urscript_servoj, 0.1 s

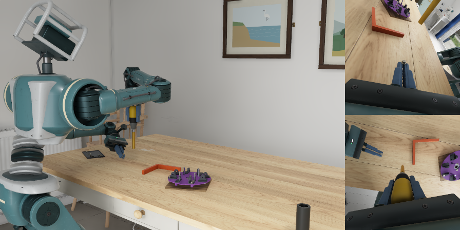R joints 95 12 -81 85 -86 100 49, 459 4 251, 0 0 -100, 41 -91 0, 36. L joints 42 27 -37 61 102 -93 107, 487 124 53, -28 -82 -50, -95 15 29, 4. Torso joints 357. Base. Camera -783 -1405 543, 72 68 -14, 68 -73 0
servoj([1.6631, 0.2083, -1.4172, 1.4783, -1.4955, 1.7522, 0.8634]) # right
rq_move(172) # right
servoj([0.7407, 0.4652, -0.6376, 1.0719, 1.7778, -1.6299, 1.8604]) # left
rq_move(246) # left
set_torso([0.357])
set_base([0.000, 0.000, 0.0000])

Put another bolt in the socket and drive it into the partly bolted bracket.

servoj([1.6652, 0.1660, -1.4196, 1.4389, -1.5024, 1.7453, 0.8655]) # right
rq_move(255) # right
servoj([0.7150, 0.3602, -0.6156, 1.0173, 1.8613, -1.6046, 1.6606]) # left
rq_move(255) # left
set_torso([0.351])
